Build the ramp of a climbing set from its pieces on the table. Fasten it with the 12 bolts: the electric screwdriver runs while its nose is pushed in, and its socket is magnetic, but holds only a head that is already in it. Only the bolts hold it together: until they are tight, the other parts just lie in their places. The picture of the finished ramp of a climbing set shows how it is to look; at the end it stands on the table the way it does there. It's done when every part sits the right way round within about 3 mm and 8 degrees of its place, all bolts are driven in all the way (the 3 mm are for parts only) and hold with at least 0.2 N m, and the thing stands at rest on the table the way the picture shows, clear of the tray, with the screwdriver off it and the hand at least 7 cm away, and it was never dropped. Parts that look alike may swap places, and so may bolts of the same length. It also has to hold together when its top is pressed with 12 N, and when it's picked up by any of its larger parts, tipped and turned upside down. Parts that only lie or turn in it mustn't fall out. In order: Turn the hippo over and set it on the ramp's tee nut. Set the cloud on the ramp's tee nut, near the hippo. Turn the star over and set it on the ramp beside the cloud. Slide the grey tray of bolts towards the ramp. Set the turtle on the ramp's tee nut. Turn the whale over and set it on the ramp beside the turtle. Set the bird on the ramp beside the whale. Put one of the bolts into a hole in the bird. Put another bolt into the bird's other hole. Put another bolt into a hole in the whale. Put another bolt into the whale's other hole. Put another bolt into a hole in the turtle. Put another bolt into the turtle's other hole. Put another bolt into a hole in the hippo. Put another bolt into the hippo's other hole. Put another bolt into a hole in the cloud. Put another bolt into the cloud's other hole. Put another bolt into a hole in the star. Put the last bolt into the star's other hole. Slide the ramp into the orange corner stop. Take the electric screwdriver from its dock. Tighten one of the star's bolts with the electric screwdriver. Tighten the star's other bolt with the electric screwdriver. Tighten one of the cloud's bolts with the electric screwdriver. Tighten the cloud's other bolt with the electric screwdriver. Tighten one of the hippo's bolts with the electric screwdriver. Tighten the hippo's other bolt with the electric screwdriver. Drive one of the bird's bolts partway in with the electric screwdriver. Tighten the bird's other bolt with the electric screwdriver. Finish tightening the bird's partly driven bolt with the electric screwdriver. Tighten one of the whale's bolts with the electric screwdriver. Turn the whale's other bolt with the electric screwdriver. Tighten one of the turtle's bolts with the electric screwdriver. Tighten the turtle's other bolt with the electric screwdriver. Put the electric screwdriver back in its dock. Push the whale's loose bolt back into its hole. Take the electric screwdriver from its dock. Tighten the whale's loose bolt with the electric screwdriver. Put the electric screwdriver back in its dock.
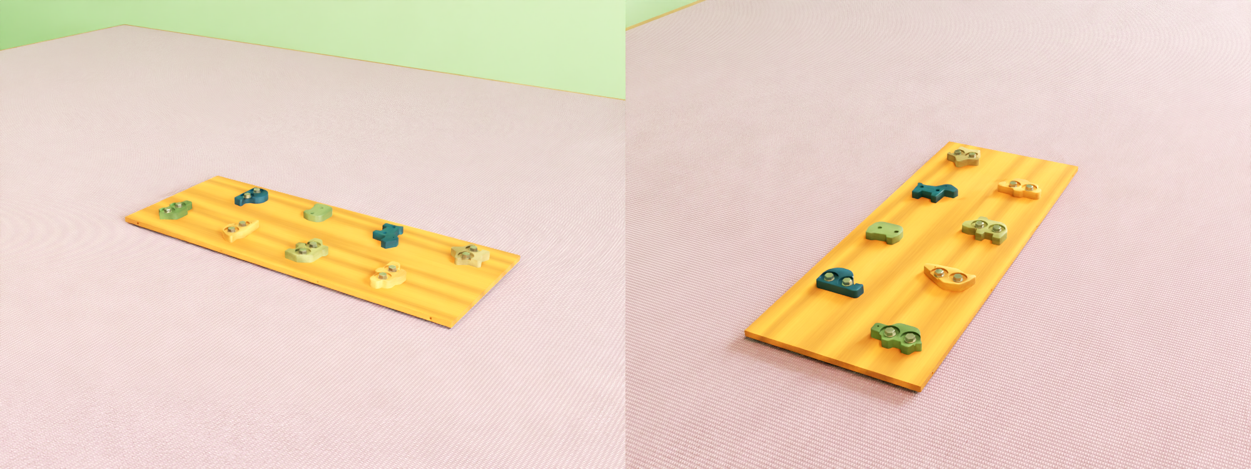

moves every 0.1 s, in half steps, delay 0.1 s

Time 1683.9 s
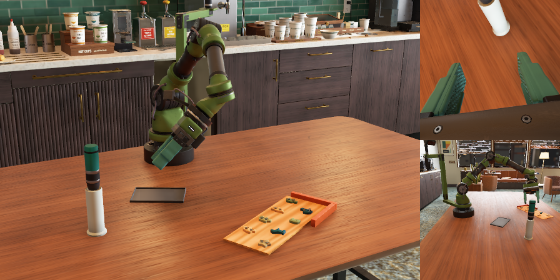C518 R462610547429566477483516597065e495544633

R420482489514496525500
R436484490513496520500
R454490493508498515500
R470494496504498509500
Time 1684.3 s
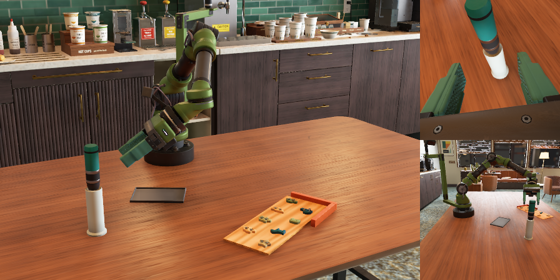C518 R447606545420556480478503598065e494546630

R485498499502500505500
hold
R501500498500500500500
hold
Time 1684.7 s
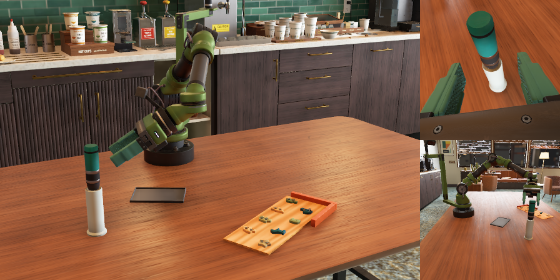C518 R442606545417553481478500598065e494547628

hold
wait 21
R497502501500500500494
R486508497
R475516492
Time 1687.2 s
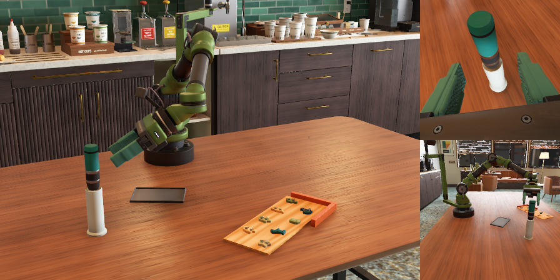C518 R441606544417553481478500597065e493547628

R471520490500500500504
R471518490
R470518492
R475516492
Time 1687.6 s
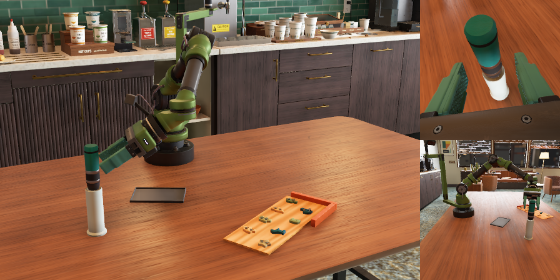C518 R435610542417553481478500598059e491549625

R476514495
R480512495
R482512496
R484510496500500500490
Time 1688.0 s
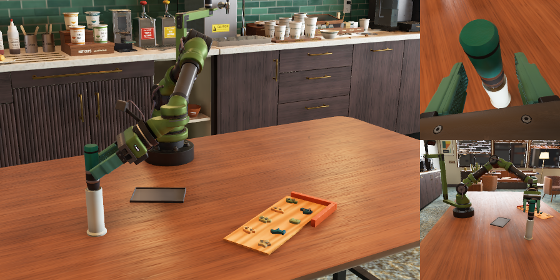C518 R430613541417553481478500598059e490551622

hold
hold
R500500500
hold
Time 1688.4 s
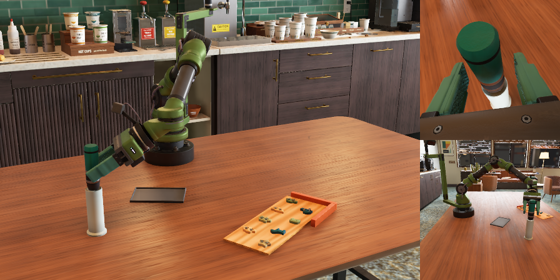C518 R429614541417553481478500598049e489551622

hold
R500500500500500500460
R500500500500500500460
R500500500500500500464
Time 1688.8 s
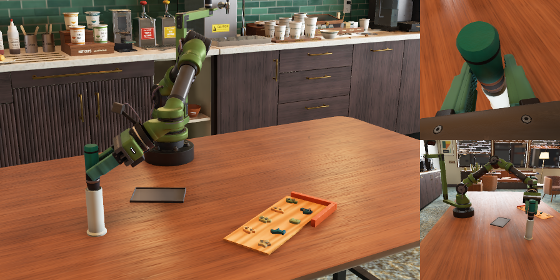C518 R429614541417553481478500598033e489551622

hold
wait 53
R500494500
R500486500
R498470499
